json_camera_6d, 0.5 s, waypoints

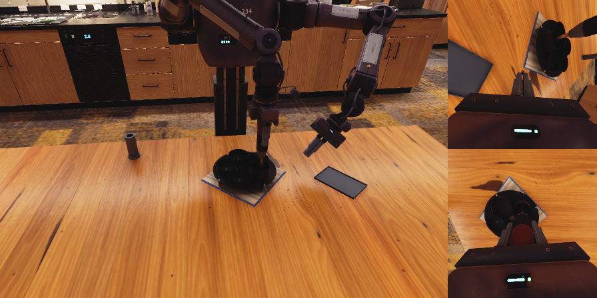R 121 -33 912, 1 83 56, 20 55 -81, 37. L 293 13 1020, -63 73 27, -76 -65 -2, 2. Base. Camera 1420, -1 -83 -55
{"right": {"position": [0.121, -0.033, 0.912], "rotation": [0.980, -0.121, 0.160, 0.200, 0.545, -0.814], "gripper": 0.037}, "left": {"position": [0.293, 0.013, 1.020], "rotation": [-0.160, 0.215, -0.963, -0.760, -0.650, -0.019], "gripper": 0.002}, "base": [0.000, 0.000, 0.000]}

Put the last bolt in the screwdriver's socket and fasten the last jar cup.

{"right": {"position": [0.121, -0.030, 0.914], "rotation": [0.980, -0.122, 0.159, 0.200, 0.543, -0.816], "gripper": 0.027}, "left": {"position": [0.257, -0.001, 1.023], "rotation": [-0.322, -0.363, -0.875, -0.454, -0.751, 0.479], "gripper": 0.000}, "base": [0.000, 0.000, 0.000]}
